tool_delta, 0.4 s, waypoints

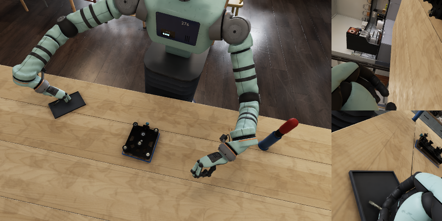R -429 787 543, 4 99 11, 95 0 -31, 0, tips 15 34 90, 16 46 91, 6 38 55. L 168 670 162, -20 81 -54, 92 34 17, 5, tips 14 -27 90, 15 -53 91, 5 -36 62. Base. Camera 1554, 6 84 54, 100 -7 0

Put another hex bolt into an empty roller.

R503500483500500500501t500501499i500499499m500500500 L500500500500500501501t500500500i500500500m500500499 B500500500
